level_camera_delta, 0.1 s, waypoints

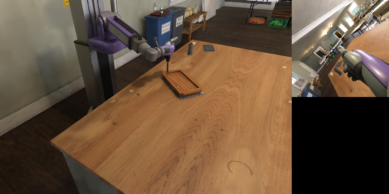R 151 471 1315, 7 5 100, 100 2 -7, 0, tips 64 96 79, 21 35 72, 5 33 74, -11 32 74, -28 43 77. Base. Camera 698, -1 58 82, 100 2 0

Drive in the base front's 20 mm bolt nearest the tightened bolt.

R499502500502500500500t500500500i500500495m500500494r500500495l500500499 B500499500
